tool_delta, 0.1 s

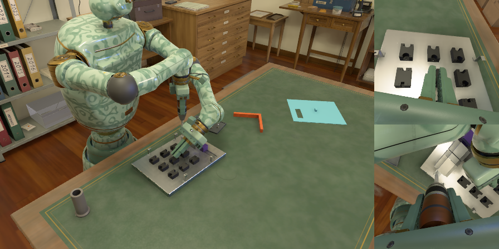R -26 613 1006, 0 100 0, 14 0 -99, 38. L -49 720 849, -68 58 -44, -55 -1 84, 6. Base. Camera 775, 0 57 82, 100 1 0

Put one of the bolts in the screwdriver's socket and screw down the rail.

R500500503500500500490 L500500500500500500502
